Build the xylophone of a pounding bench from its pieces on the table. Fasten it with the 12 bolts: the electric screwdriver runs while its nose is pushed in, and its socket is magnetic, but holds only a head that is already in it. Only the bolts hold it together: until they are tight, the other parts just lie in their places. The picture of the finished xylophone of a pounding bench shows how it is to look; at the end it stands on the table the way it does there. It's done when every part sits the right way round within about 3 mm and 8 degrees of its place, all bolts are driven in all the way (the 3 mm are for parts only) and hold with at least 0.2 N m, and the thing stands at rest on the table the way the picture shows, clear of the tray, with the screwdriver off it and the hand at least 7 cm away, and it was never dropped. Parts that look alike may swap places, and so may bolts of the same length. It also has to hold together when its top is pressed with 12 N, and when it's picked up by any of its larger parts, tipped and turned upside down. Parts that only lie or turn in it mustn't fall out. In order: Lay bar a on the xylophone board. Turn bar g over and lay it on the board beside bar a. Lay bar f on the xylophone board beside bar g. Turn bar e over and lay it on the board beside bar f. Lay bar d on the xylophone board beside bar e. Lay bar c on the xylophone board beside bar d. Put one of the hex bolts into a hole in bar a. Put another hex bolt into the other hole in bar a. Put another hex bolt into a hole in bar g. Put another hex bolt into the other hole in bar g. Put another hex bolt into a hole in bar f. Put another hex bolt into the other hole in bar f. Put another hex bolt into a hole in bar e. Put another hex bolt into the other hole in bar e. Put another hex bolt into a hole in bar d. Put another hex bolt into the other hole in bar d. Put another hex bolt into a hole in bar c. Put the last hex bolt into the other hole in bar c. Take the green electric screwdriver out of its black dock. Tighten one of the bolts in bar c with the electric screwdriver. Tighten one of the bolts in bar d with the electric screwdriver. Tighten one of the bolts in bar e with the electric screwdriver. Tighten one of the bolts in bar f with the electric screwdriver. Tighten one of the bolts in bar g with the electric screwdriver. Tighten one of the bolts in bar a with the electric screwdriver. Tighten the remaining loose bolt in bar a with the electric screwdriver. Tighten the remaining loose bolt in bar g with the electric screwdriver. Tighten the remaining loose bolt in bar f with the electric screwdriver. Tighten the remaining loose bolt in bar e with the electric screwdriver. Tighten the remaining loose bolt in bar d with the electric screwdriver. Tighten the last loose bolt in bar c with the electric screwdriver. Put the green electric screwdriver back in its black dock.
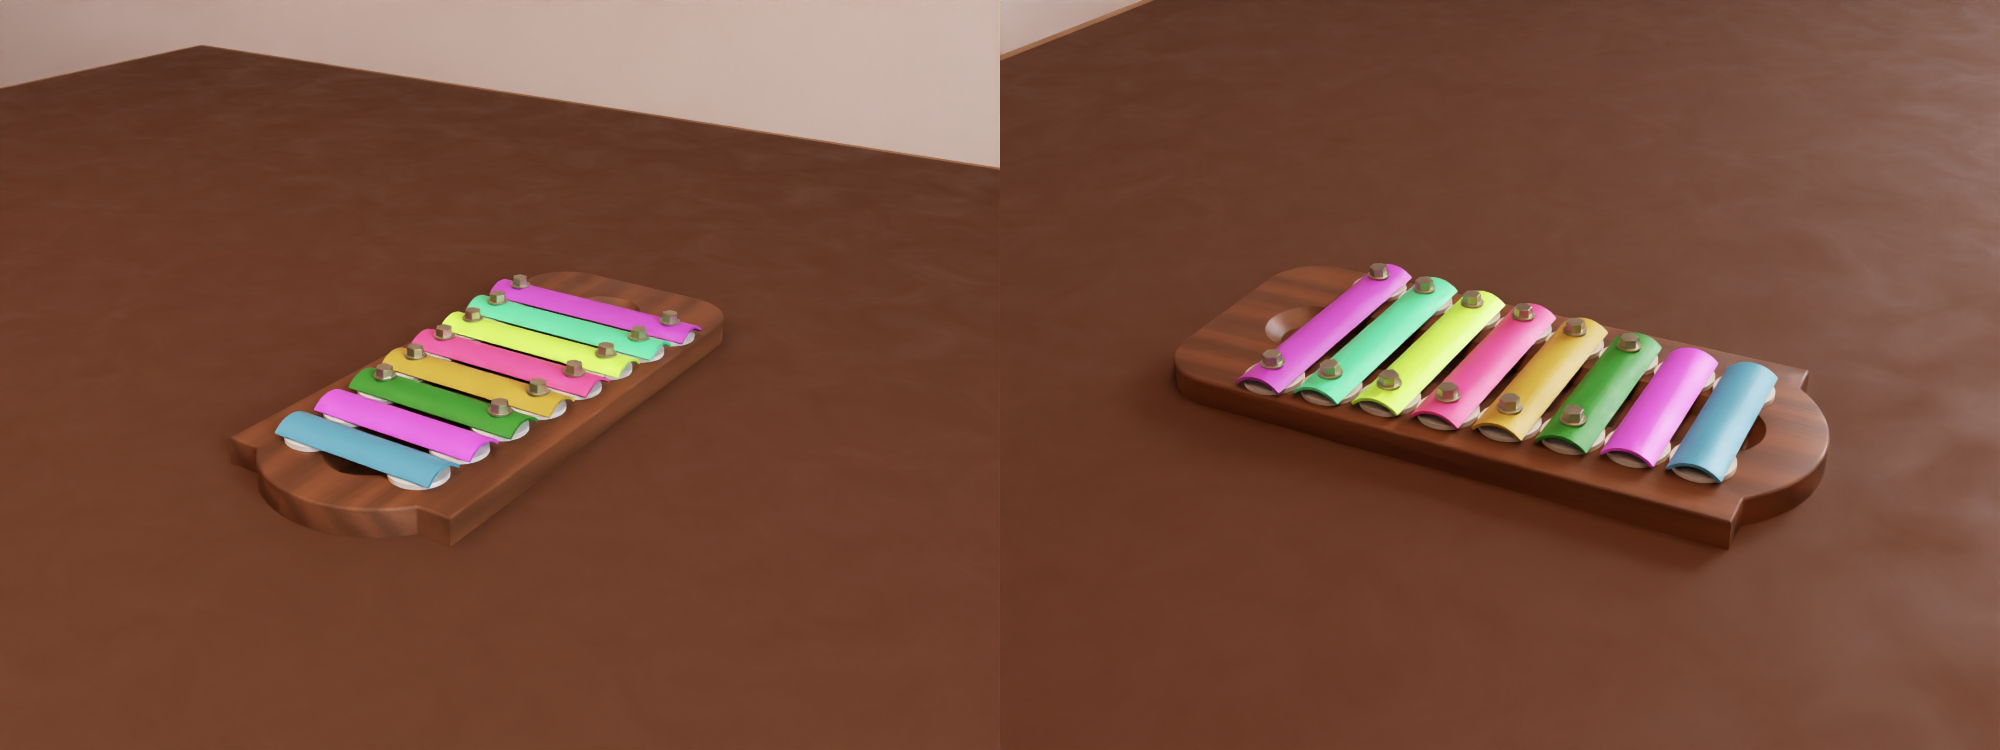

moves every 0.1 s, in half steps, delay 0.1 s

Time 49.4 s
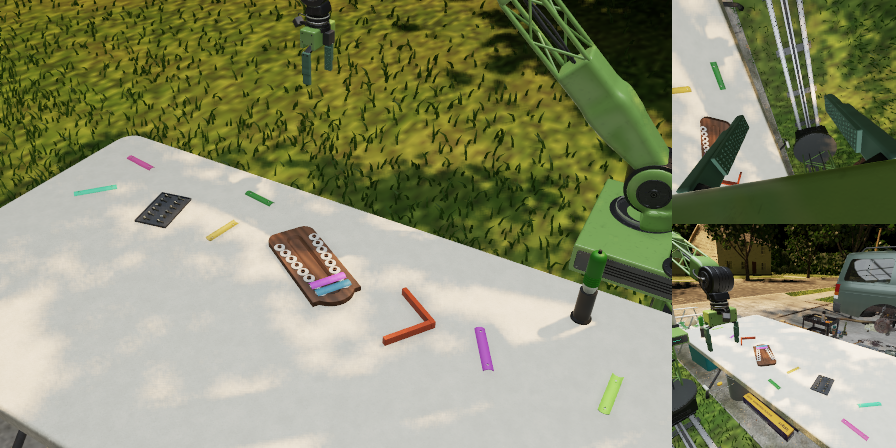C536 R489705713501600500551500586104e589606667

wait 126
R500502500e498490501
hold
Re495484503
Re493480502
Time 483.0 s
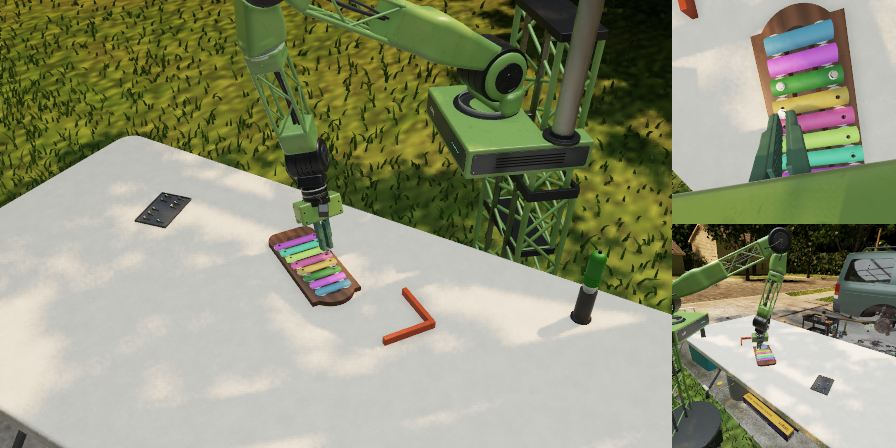C536 R495770590519594471413503451007e460597598

R505504497
R503504497
hold
hold
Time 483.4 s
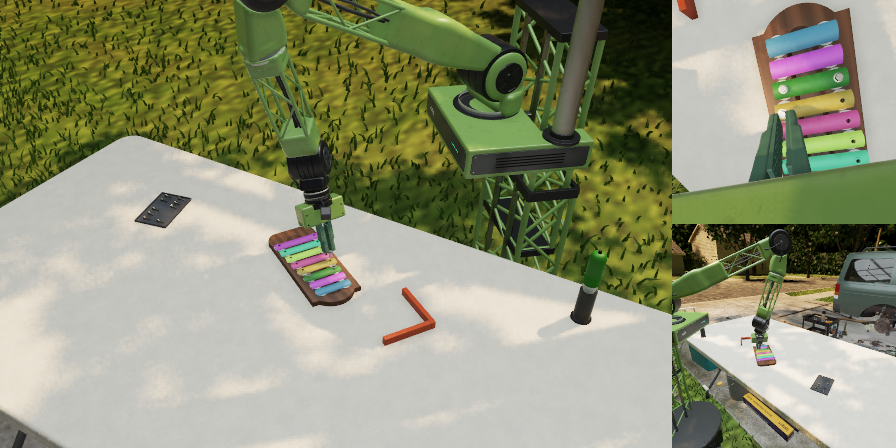C536 R496771590519594471413503451007e460598597

R500500500
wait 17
R500502500
R500506500
R502510501
R502512501
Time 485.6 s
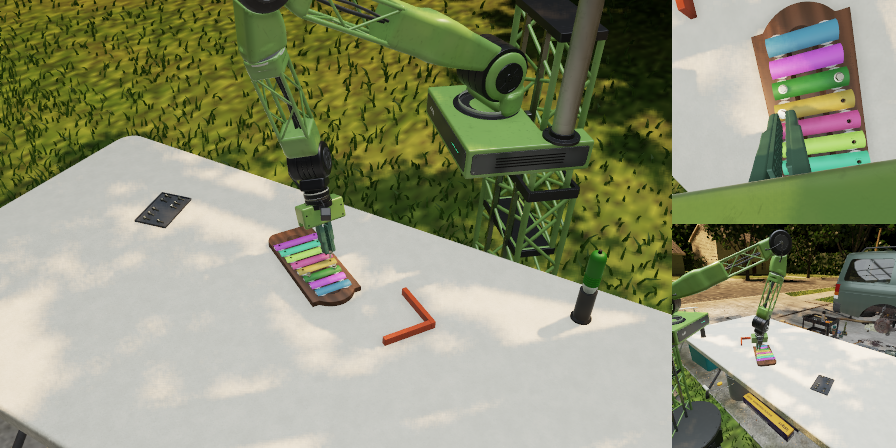C536 R496772590519594471413503451007e460600597

R500510500
R500506500
R499504502
R499504502
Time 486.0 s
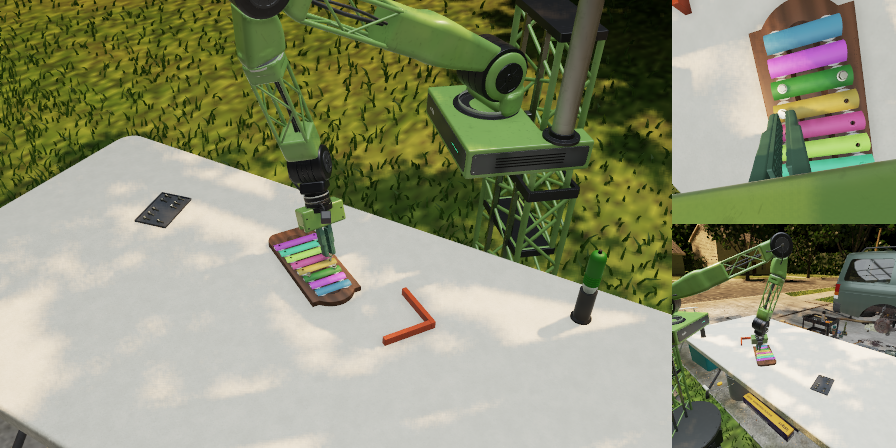C536 R496774590519594471413503451007e459602596

hold
R498504499
hold
hold
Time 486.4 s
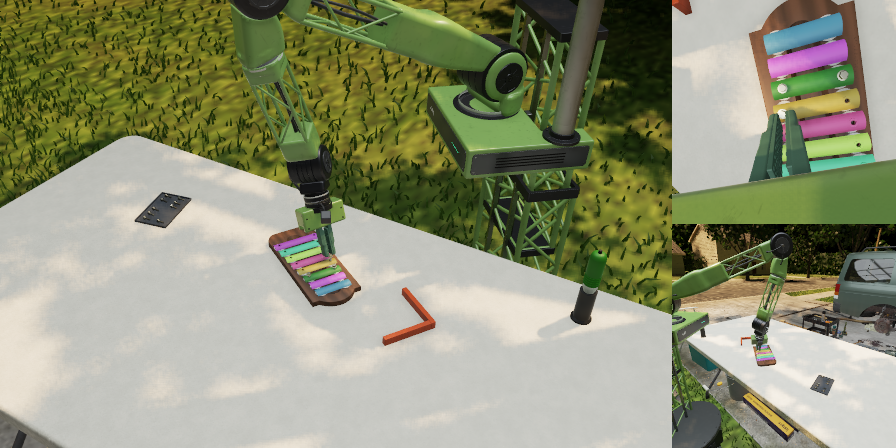C536 R496774590519594470413503451007e459602597

hold
R500504500
R500506500
R501506502
hold
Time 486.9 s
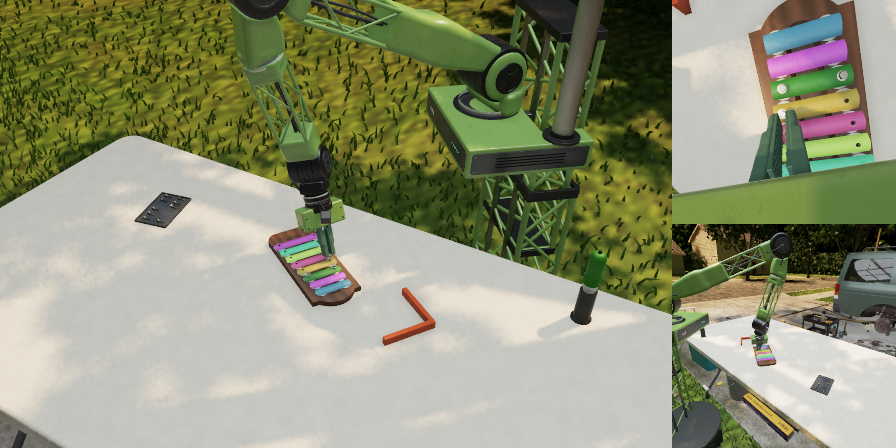C536 R496774590519593470413502451007e459602597

R499506504
hold
R500506500
R501506498
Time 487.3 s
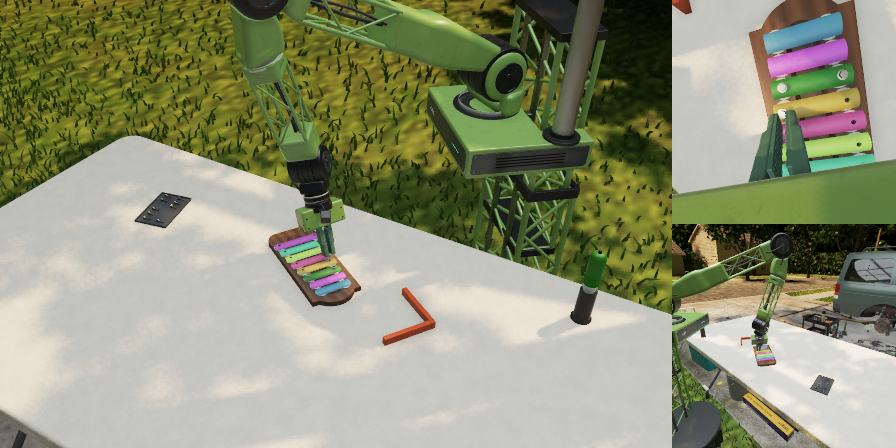C536 R496774590519593470413503451007e458602597

R501508498
hold
R501510498
R501514498
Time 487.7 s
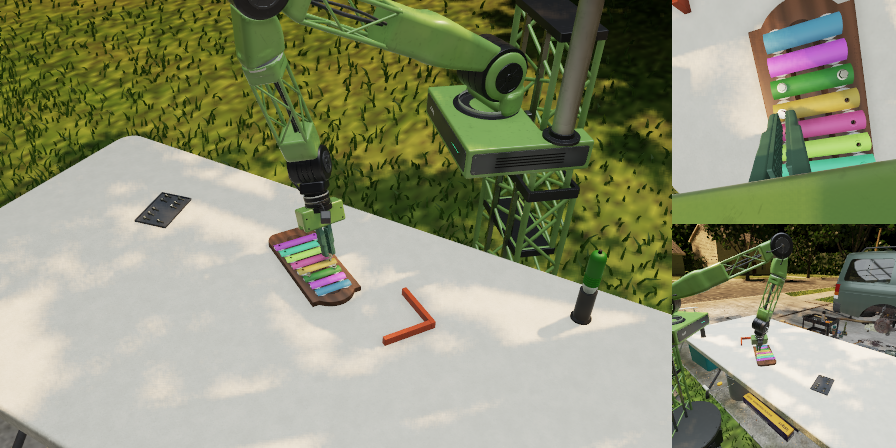C536 R496774590519594470413503451007e458602597

R501500498500500500500
hold
hold
hold
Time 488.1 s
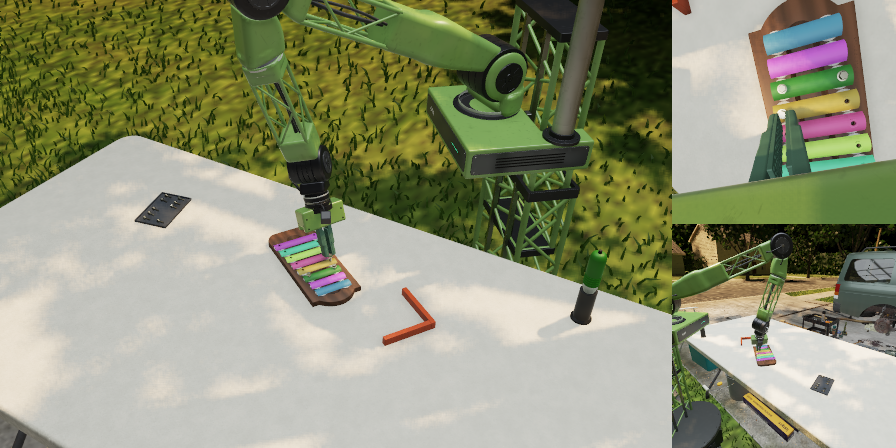C536 R496774590519594470413503451007e459602597

hold
hold
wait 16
R499500502
R499502504
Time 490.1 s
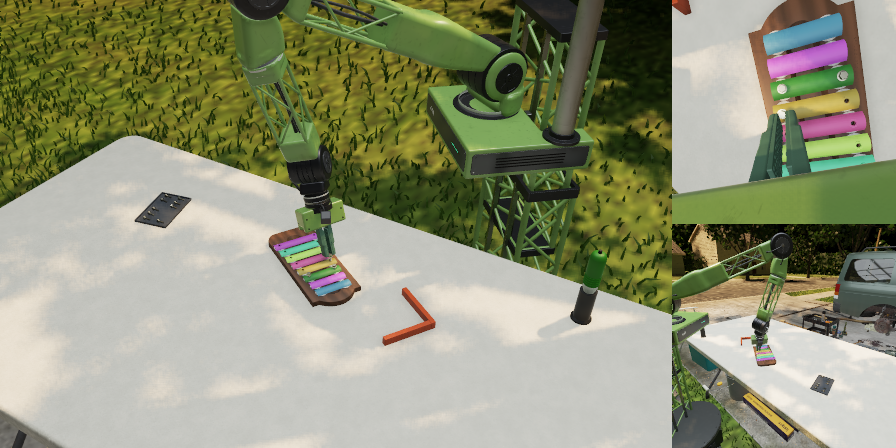C536 R496774590519594470413503451007e459602597

hold
R502500499
R505500497
R503502497
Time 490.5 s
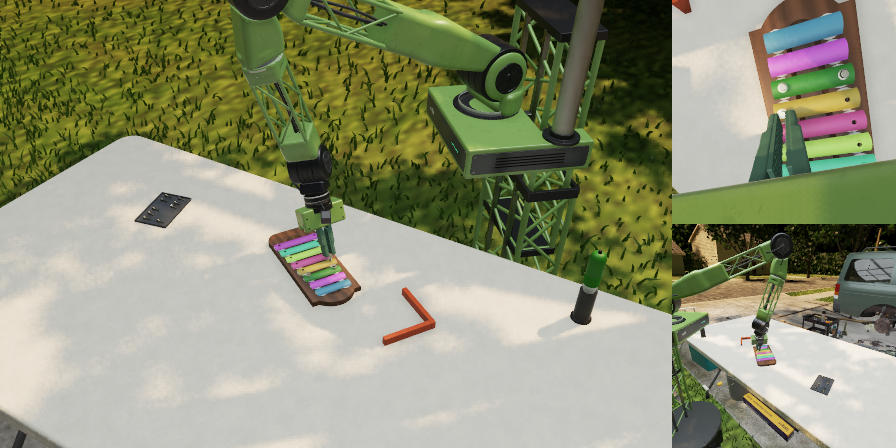C536 R497774590519594470413503451007e459602596

R499502496
R497500497
R496500499
R495502503
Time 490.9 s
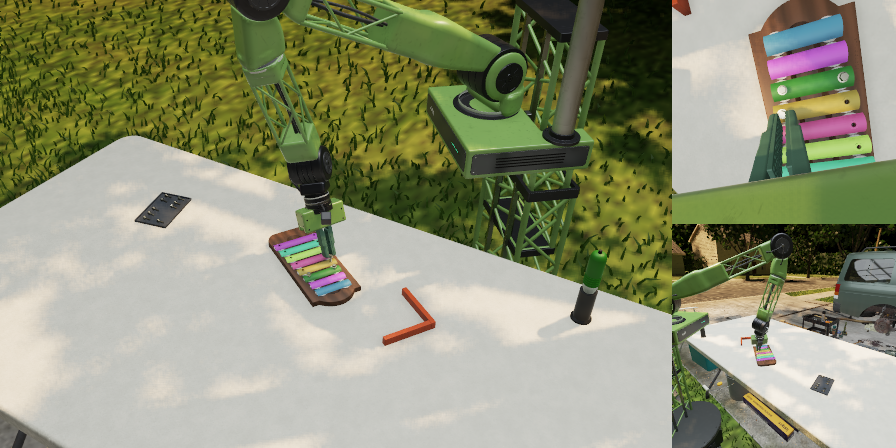C536 R496774589519594470413503451007e459602596

R497502503
R499502504
R502502501
R503500497
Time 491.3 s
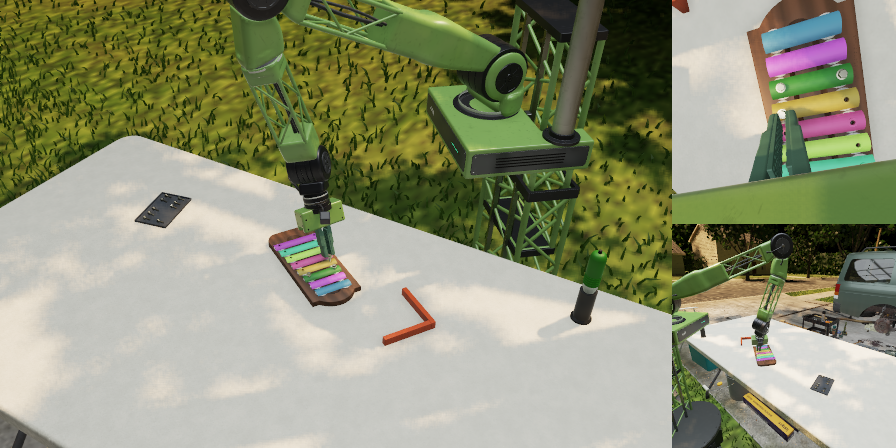C536 R496775590519593470413503451007e458602597

R501500496
R501502498
R500504500
R500506500
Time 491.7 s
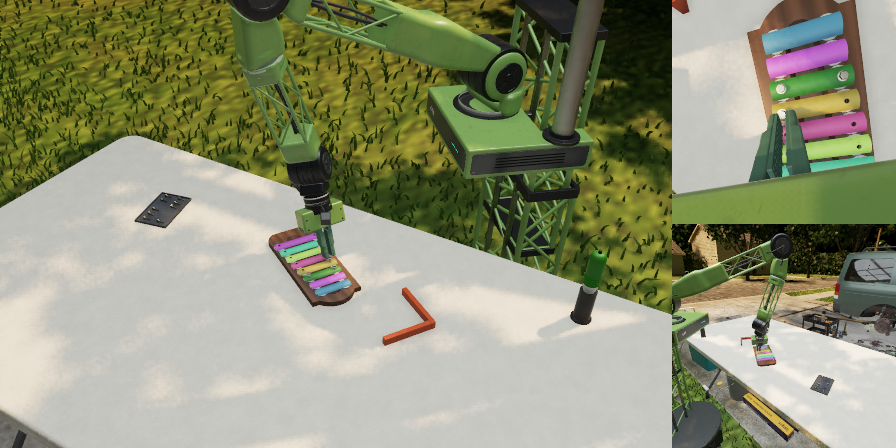C536 R496775590519594470413503451007e458603596

R500506500
R500506500
R500506500
R502504501
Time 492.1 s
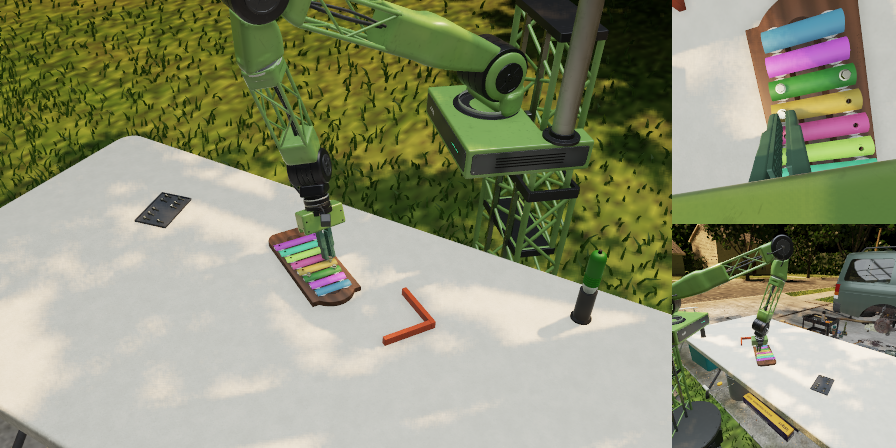C536 R496776589519594470413503451007e458604596

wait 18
R500500500
hold
R498500501
hold
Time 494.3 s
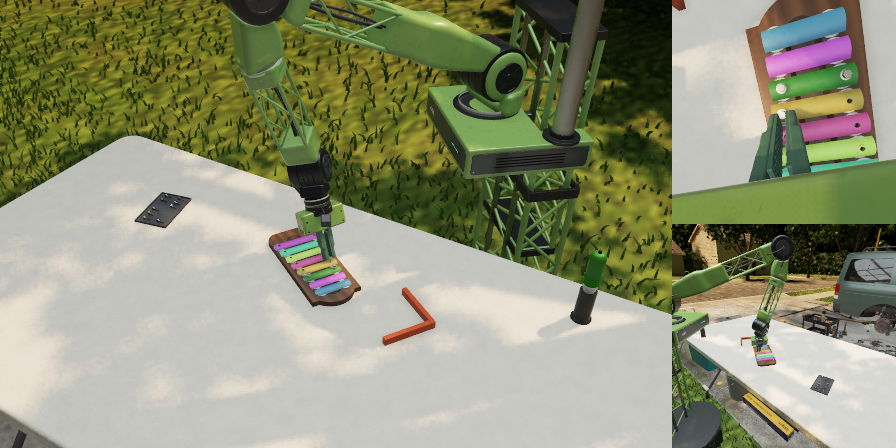C536 R496776590519594470413503451007e458604596

hold
hold
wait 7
R500502500500500500514
R500502500500500500507
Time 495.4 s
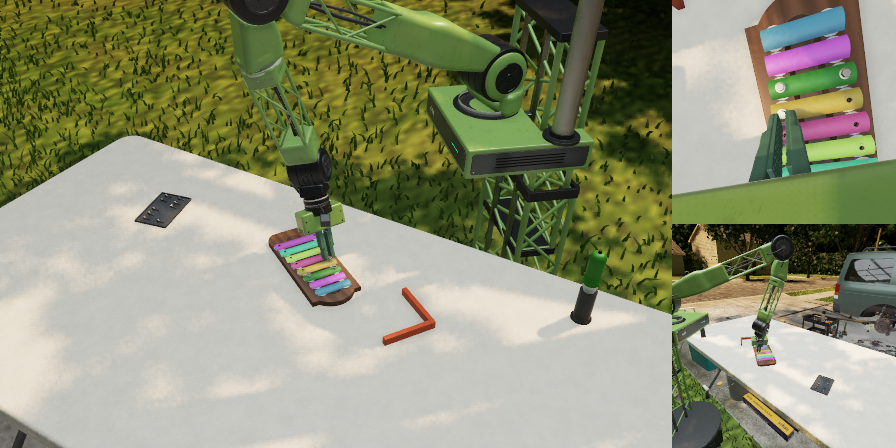C536 R496776590519594470413503451010e457604596

hold
hold
hold
hold
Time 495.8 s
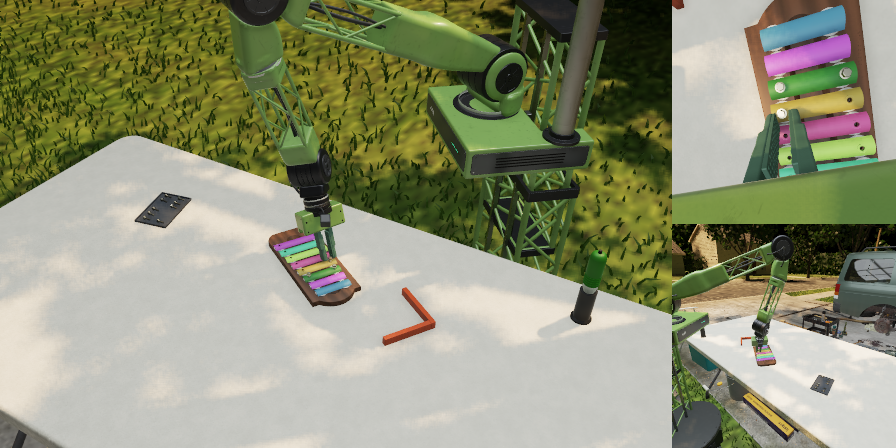C536 R496777590519594470413503451014e457605596

hold
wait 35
R498498499
R496486501502500501500
R488472505506502502500
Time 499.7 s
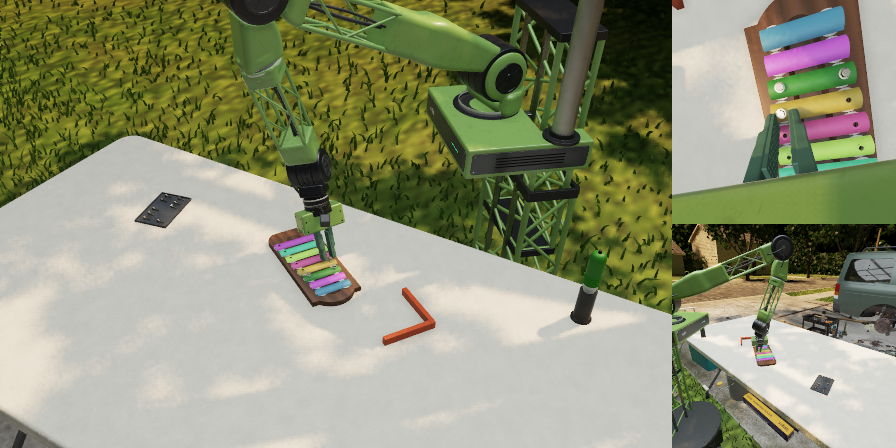C536 R495775590519594471413503451014e458603597

R476464510512508503500
R465466515519514505500
R453476518525518507500
R447486521528522506500
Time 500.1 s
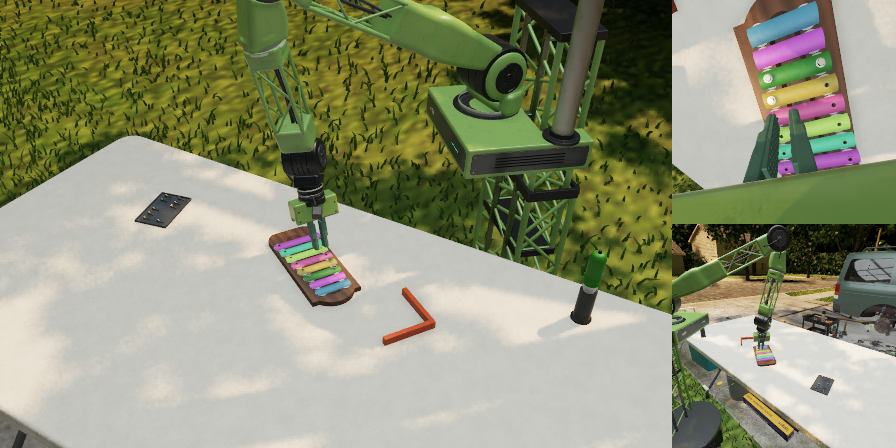C536 R489769593515597480409505459014e463594598

R442492523526526505500
R442496523526526505500
R443498526526526505500
R446500524524528503500
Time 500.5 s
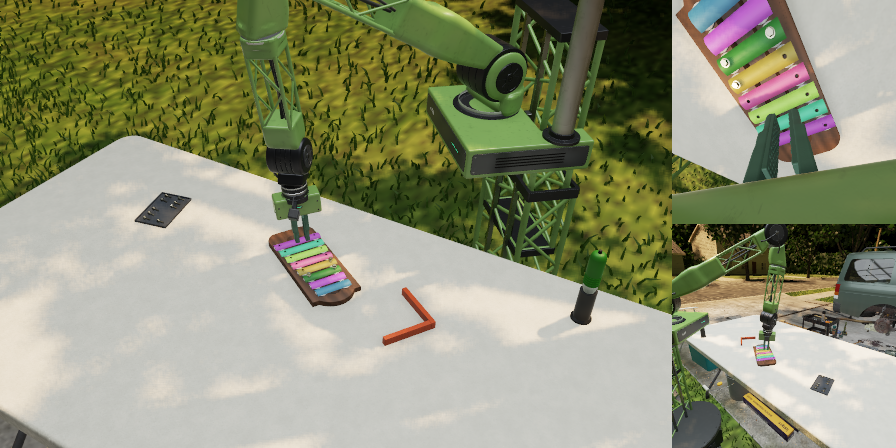C536 R476767600509600499402508481014e466587598

R444500524524530503500
R442500521522530502500
R443498518520530501500
R445496518520530501500
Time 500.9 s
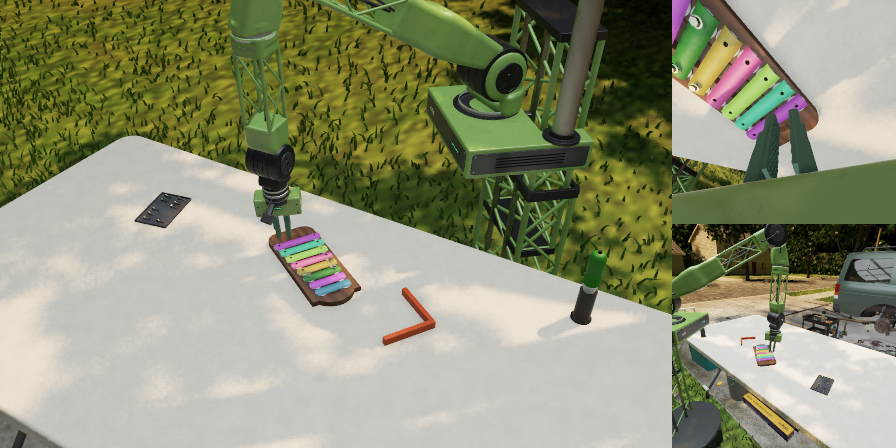C536 R464767605509599513401509506014e465588600

R447498519518532501500
R445500520518532501500
R447502521517532498500
R451502520517532498500
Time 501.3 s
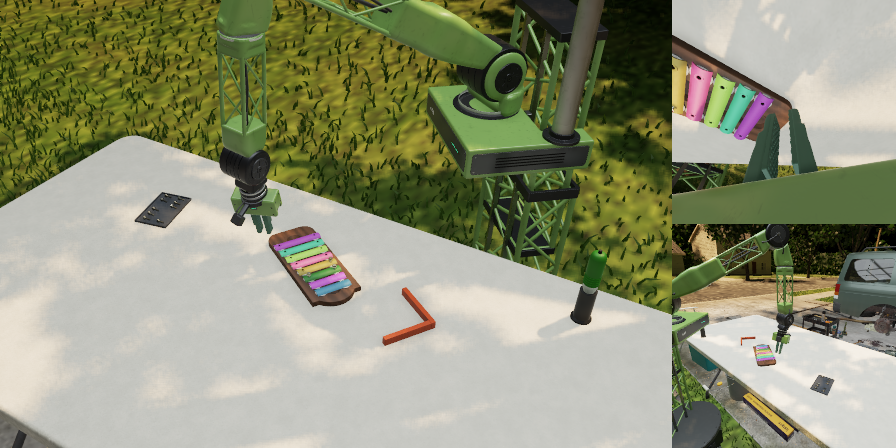C536 R454767610513596523404507528014e463590602

R450500522515532498500
R451500520515532498500
R451498520513534497500
R450498517513534497500
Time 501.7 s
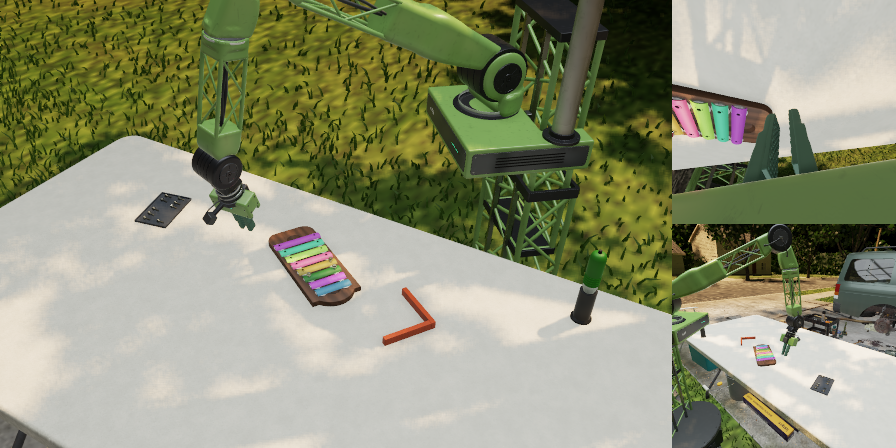C536 R442767615524593529417504555014e457596608

R451500520511534497500
R452502518511534497500
R453498520510534494500
R453498520510534494500
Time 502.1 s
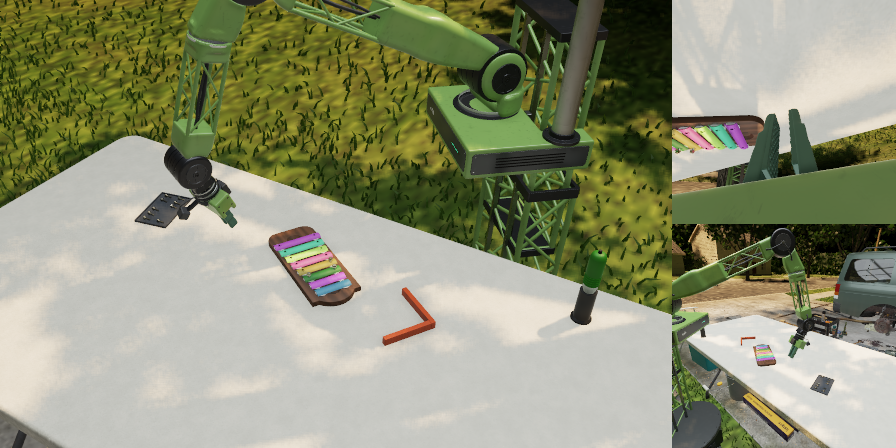C536 R431766619535589529434501575014e451602615

R453500520508534494500
R453500520508534492500
R451502520507534491500
R450502517507534491500
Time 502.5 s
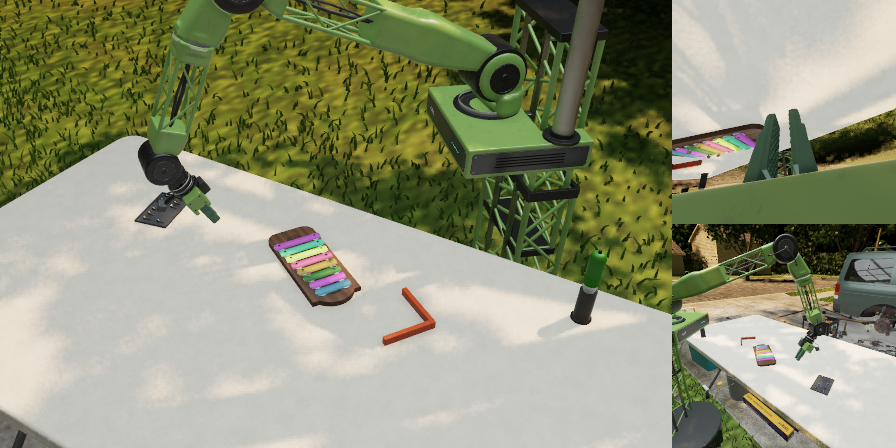C536 R421766624547585524456499590014e445610623

R449500519505534491500
R447500519503534490500
R447500521503534488500
R445504520503534488500
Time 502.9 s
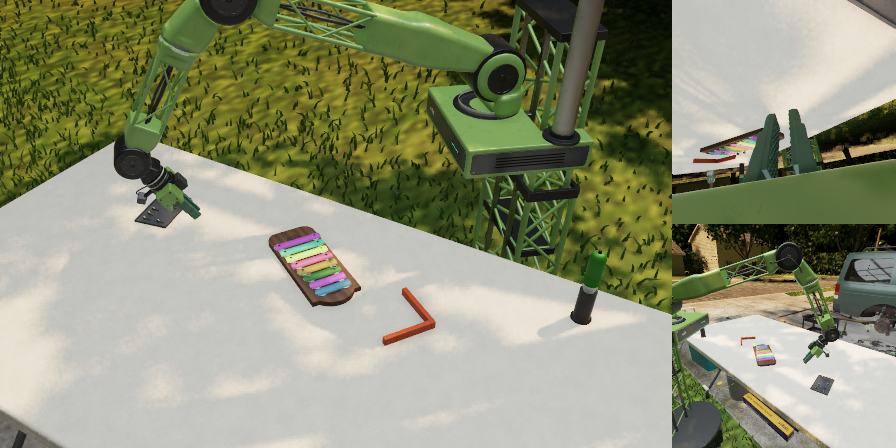C536 R411765628557581514478498598014e440617630

R445506520501534488500
R445504520500534485500
R441504519498534485500
R439506518498532485500
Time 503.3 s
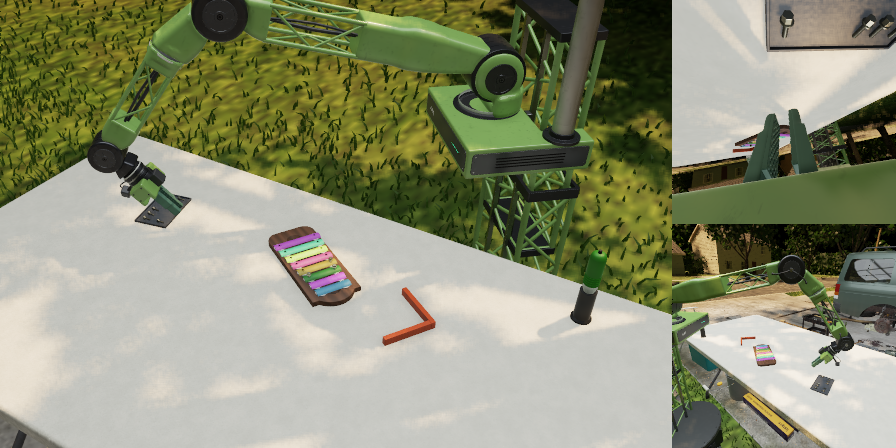C536 R397766632568573496507499600014e432635644

R441510517496530484500
R444516516494528484500
R455520514495522488500
R468522512496514493500
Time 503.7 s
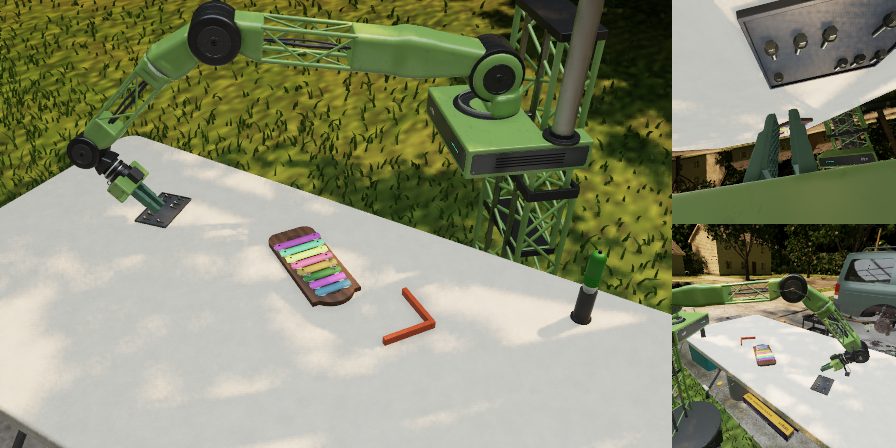C536 R385769636573565480527500596014e428654654

R479518507
R486518506501502498500
R491512504
R495510503
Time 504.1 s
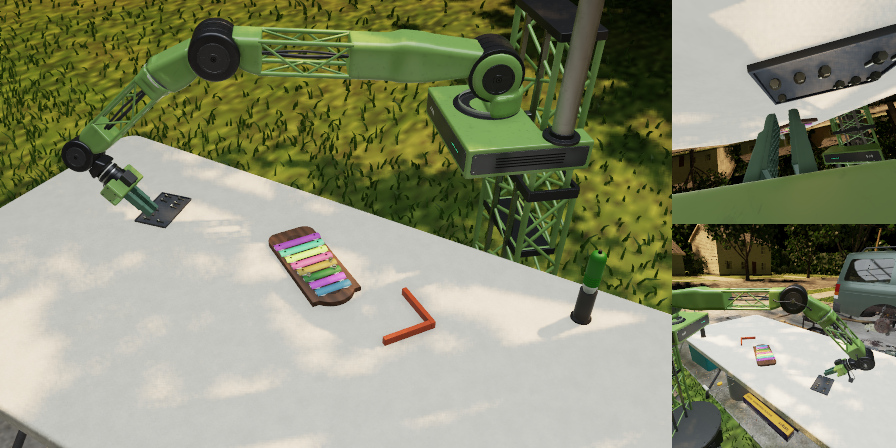C536 R382772637574564477530499595014e427661656

R498508501
R498506501
R498502501
R498502499
